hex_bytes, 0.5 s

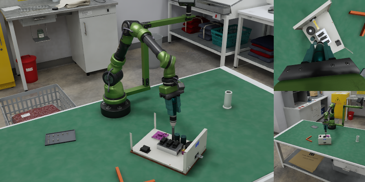R 131 695 1147, 11 98 -15, -83 1 -56, 31. Camera 905, -2 46 89, 100 4 0

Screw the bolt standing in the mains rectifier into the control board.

80D80F7DF7FB7EE7FEFFA
